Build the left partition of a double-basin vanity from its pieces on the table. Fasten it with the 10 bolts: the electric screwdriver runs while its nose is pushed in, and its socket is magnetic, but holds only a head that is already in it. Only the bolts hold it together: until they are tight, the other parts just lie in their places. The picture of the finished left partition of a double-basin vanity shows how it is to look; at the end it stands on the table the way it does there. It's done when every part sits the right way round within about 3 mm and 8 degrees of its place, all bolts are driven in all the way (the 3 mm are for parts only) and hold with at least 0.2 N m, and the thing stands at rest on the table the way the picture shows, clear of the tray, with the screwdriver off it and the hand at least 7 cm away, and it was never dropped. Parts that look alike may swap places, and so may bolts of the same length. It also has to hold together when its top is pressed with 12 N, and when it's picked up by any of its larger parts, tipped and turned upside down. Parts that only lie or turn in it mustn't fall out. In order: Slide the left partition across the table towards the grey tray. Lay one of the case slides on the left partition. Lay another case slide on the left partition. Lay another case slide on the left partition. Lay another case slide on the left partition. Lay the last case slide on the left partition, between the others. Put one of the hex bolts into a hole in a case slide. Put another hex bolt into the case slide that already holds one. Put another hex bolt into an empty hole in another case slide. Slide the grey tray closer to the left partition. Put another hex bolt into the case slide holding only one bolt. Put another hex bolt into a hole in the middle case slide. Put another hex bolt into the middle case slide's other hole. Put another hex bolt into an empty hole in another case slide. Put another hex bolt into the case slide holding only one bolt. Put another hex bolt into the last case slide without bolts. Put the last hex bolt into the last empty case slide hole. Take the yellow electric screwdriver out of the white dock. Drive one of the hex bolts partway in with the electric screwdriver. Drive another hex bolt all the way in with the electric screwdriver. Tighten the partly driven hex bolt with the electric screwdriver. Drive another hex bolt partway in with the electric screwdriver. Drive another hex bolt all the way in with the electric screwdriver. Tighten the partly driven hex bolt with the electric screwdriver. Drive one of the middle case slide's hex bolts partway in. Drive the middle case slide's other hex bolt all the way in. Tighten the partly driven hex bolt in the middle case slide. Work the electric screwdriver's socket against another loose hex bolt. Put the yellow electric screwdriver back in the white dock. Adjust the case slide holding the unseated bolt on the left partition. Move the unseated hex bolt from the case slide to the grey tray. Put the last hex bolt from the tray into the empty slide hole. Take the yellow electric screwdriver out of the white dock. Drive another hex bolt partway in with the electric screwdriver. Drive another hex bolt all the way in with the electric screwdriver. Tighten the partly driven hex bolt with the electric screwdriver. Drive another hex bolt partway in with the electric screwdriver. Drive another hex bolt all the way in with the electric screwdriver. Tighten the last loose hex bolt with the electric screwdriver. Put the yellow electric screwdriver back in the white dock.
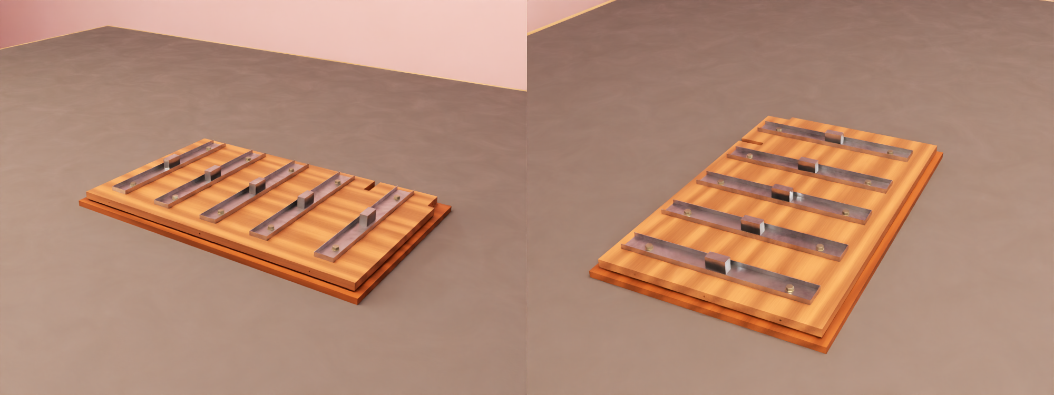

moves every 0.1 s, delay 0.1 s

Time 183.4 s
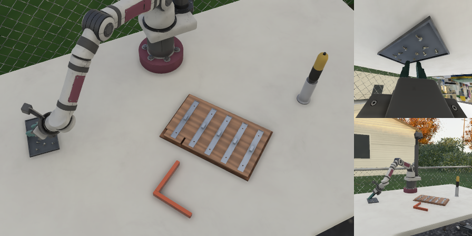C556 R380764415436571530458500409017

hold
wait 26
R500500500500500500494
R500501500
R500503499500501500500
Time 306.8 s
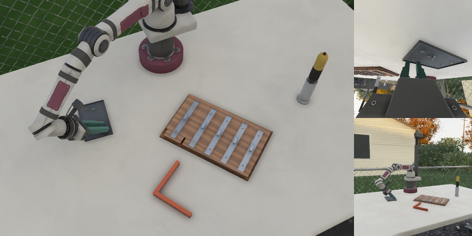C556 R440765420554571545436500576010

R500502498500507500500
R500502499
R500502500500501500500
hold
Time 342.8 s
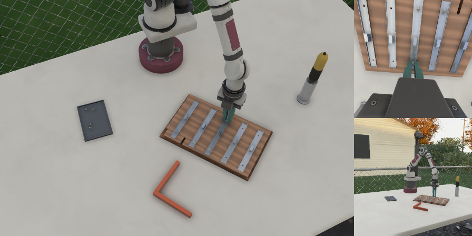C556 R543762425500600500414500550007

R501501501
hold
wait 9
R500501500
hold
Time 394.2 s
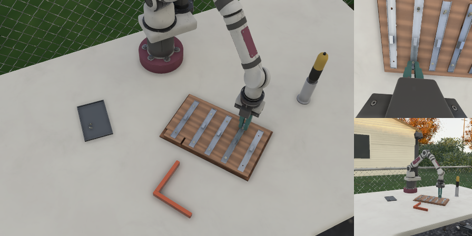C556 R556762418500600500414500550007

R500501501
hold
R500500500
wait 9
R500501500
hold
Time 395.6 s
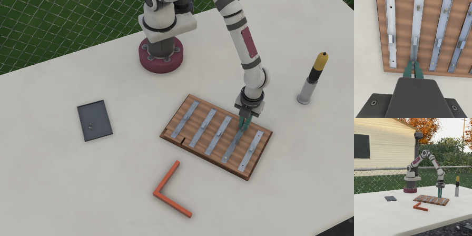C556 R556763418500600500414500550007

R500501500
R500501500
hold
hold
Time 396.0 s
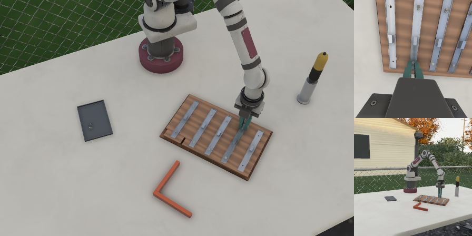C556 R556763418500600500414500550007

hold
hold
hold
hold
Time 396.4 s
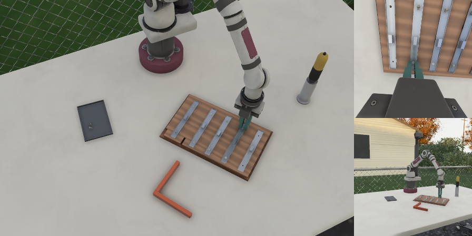C556 R556763418500600500414500550007

hold
R500500500500500500504
hold
hold
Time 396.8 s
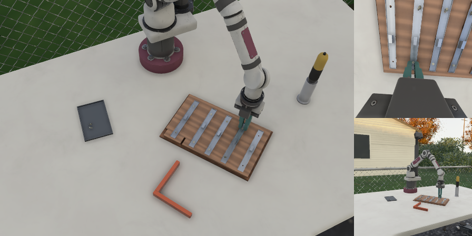C556 R556763418500600500414500550007

hold
hold
hold
hold
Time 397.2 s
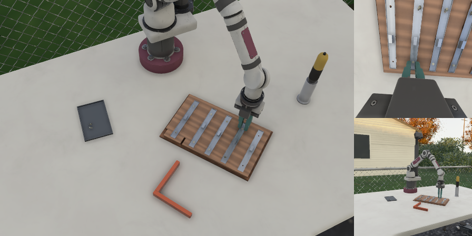C556 R556763418500600500414500550011

hold
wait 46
R500499500
R500497500
R500495501
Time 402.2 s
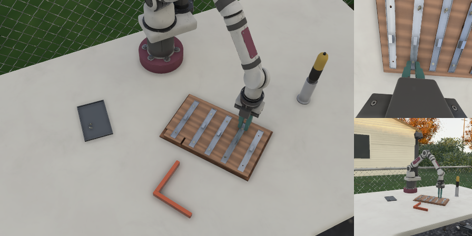C556 R556763418500600500414500550011

R501493501
R498492499500499500511
R491491497500498500500
R479492494500496500500
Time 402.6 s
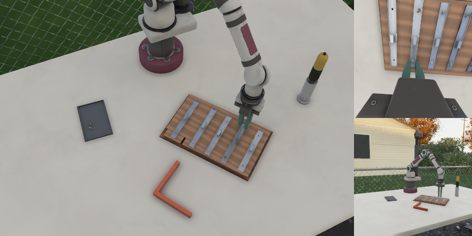C556 R554759418500600500413500549014

R467495492500494500500
R458496491500493501500
R452496489500492501500
R449497487500491501500
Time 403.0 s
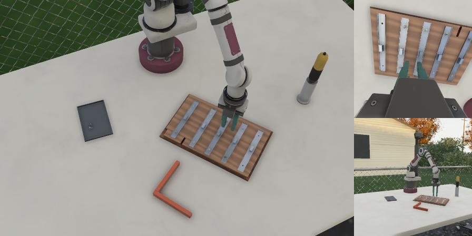C556 R540757415500600500409500541022

R448499487500491501500
R447500489500491501500
R446500492500491501500
R446501495500491501500
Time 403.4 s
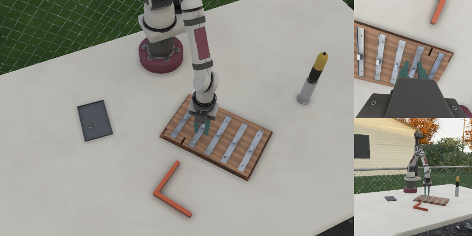C556 R518757409501600500404501529022

R447502497500491502500
R447502499500491502500
R448501500500491501500
R449501501500491501500
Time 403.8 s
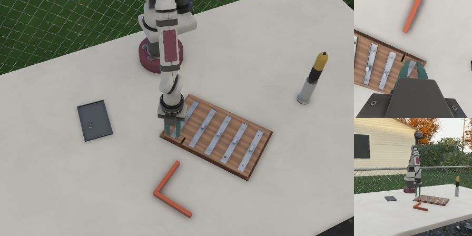C556 R492757408501600500401501514022

R449501502499491502500
R448501503500491502500
R448502504500490502500
R447502506500490501500
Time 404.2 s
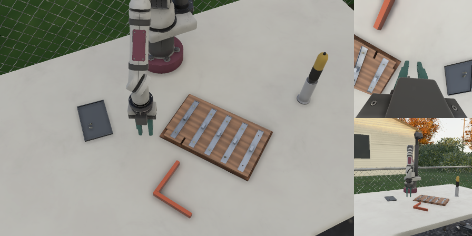C556 R473758409501600500400501502022

R444501509500491501500
R444501511500491502500
R447503512500491502500
R449505513500491502500
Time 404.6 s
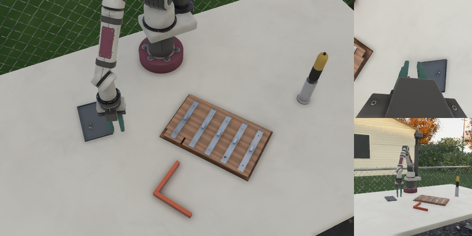C556 R450758413501600499401501488022

R452507512500491502500
R460507510500492501500
R470507509501494501500
R481506507501496502500
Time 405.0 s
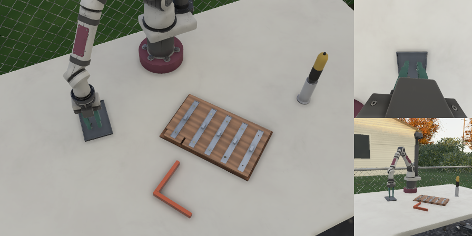C556 R430761418501600500403501475022

R491506504
R497505502
R500503501
hold
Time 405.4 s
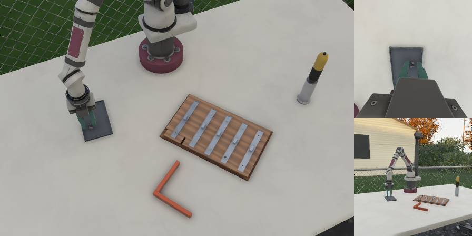C556 R428763419500600500404500474022

hold
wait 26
R500500500500500500490
hold
hold
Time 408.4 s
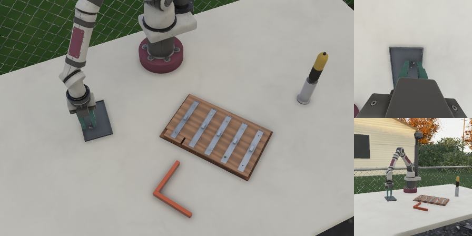C556 R428763419500600500404500474022

hold
hold
R499502500
R499504501
R499504501
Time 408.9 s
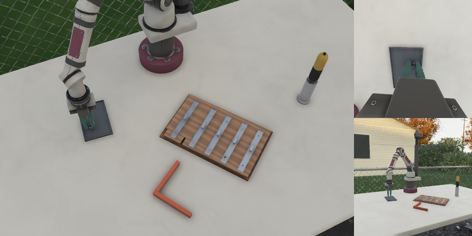C556 R428764419500600500404500474012

R498504500
R498504500
R499503500
R500502500
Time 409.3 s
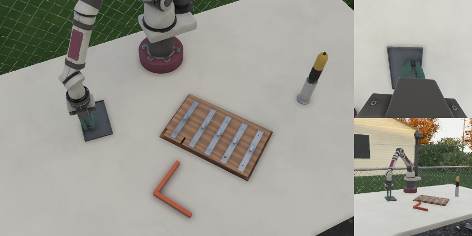C556 R427766419500600500404500474012

R500502500
R500502500
hold
hold
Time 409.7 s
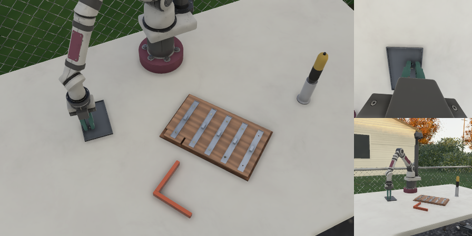C556 R427767419500600500404500474012

hold
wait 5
R500500500499500499497
R500500500499500499508
R500500500500500500500
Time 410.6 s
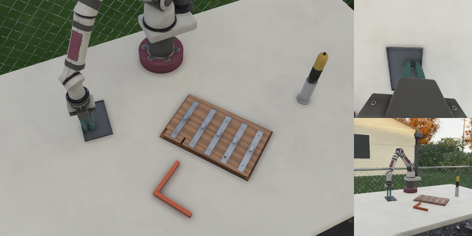C556 R427767419501600499404500474011

R500500500500500500508
R500500500500500500508
hold
R500500500500500500508
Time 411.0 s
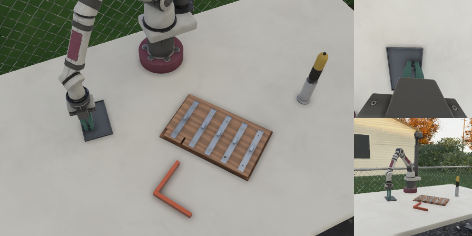C556 R427767419500600499404500474008

R500500500500500500508
R500500500500500500508
R500500500500500500508
R500500500500500500508
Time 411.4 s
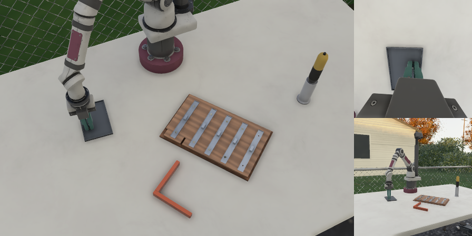C556 R427766419500600499404500474004

R500501500500500500508
R500501500500500500508
hold
R500501500500500500508
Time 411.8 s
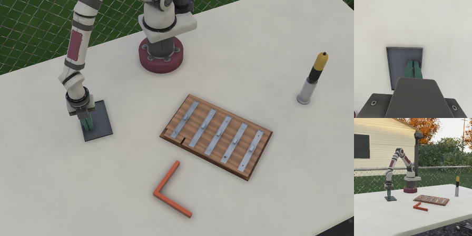C556 R427766419500600499404500474003

hold
hold
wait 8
R500500501
R500499501
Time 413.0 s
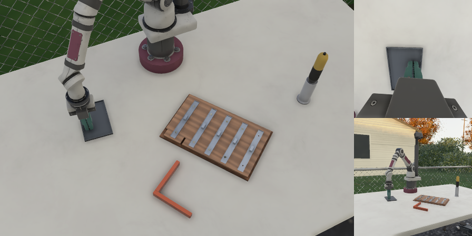C556 R427766419500600499404500474003

R500497500
R500495499
R500494497
R500495495
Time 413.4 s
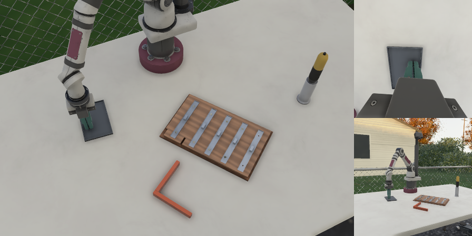C556 R427765419500600499404500474003

R500498493
R501502493
R501504495
R500506498
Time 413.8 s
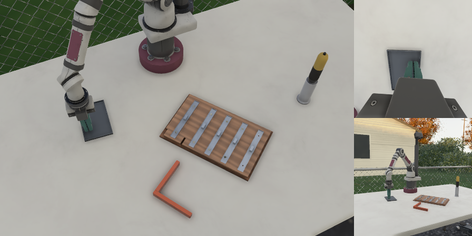C556 R427765416500600499404500474003

R500505499
R500503499
hold
hold
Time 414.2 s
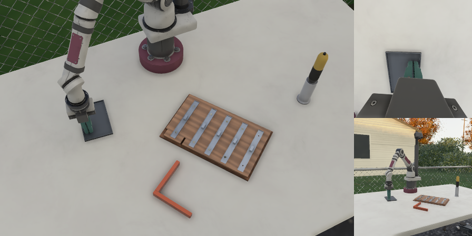C556 R427766416500600499404500474003

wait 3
R500501500500500500514
R500501500500500500507
hold
R500500500
hold
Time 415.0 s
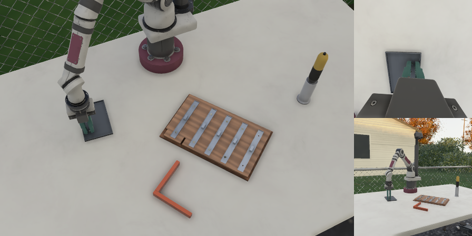C556 R427766416500600499404500474010

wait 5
R500500500500500500513
R500498500
R499497500500500500514
R499496500
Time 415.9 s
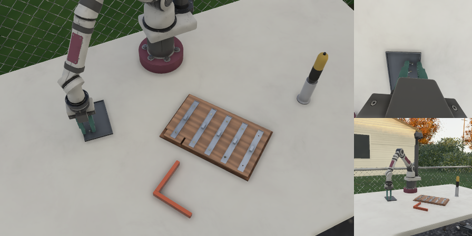C556 R427766416500600499404500474024

R500495499
R500495499
R500496499
R500498500
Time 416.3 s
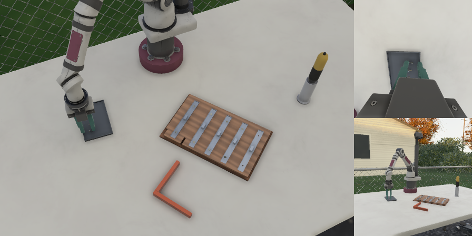C556 R427764416500600499404500474024

hold
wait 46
R500498500
R500497500
R500495500
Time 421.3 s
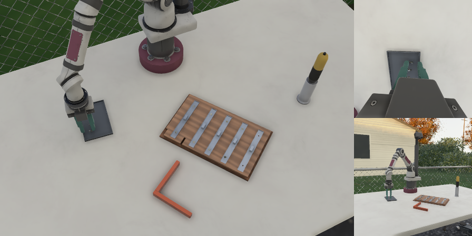C556 R427763416500600499404500474024

R500493500501500500497
R500492501503498502500
R500492501506494503500
R500494503510489506500
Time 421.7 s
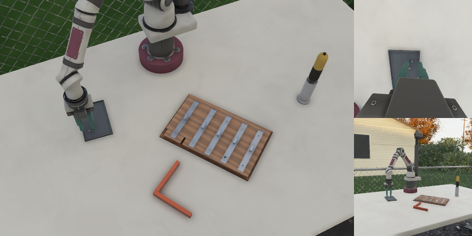C556 R427760416498600502404499471021

R500497504514484509497
R499499504517480512500
R499501505518476513500
R499502505517474514500
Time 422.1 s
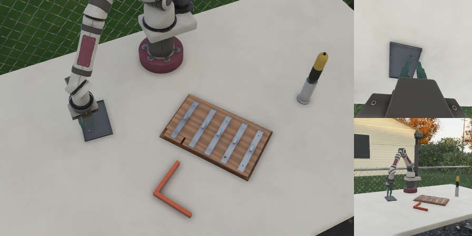C556 R427759418481596521415495447018

R499502505515473515500
R499502505513472515500
R500501504511470513500
R500501505508469512500
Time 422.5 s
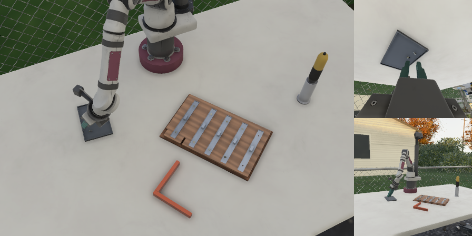C556 R427760420451583526446494416018

R499501505506469511500
R499501504505470509500
R499501503504471507500
R500502503503473504500
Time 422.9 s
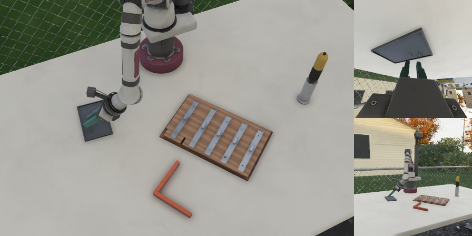C556 R427761422432573505489497401018

R500503503502476502500
R500504502501481501500
R501504501500487501500
R500505500500493501500
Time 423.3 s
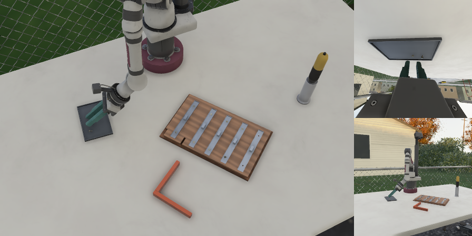C556 R427762423431571486519499402018

R499505499500497500500
R500504500
R500503501
hold
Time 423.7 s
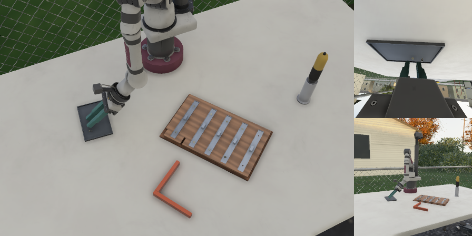C556 R427764423432571481526499403018

R500500500
hold
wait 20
R500500500500500500497
R500502500501498500500
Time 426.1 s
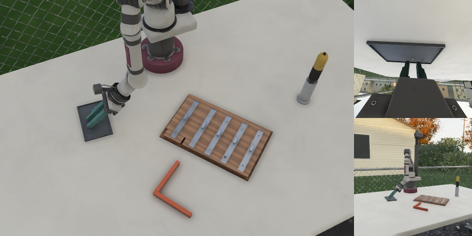C556 R427764423432571481526499403018

R501503501501496500500
R501503501500496500497
R500503500500496500500
R500503500
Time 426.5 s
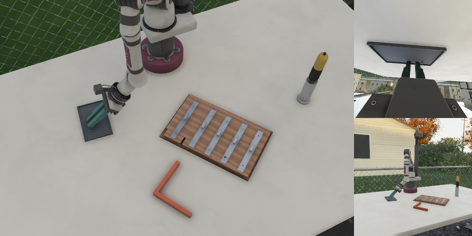C556 R427765424433571478531500405012

hold
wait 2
R500501500500500500503
hold
R500500500
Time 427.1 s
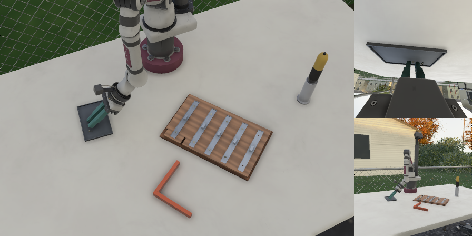C556 R427766424433571478532500405012

R500500500500500500497
hold
hold
hold
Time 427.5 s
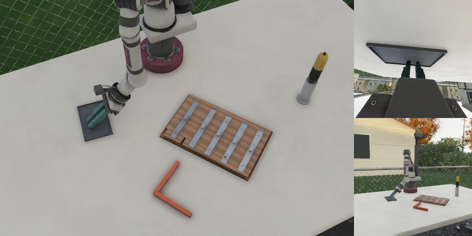C556 R427766424433571478532500405011

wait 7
R500501500500500500497
R500501500500500500504
hold
hold
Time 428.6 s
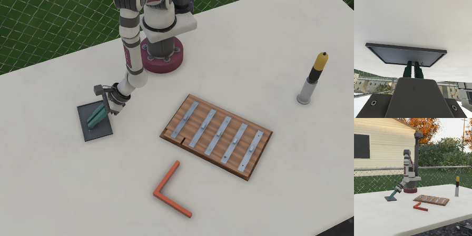C556 R427766424433571477532500405007

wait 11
R500499500
R500498500
R500495500
R500493500
R503491499499502499500
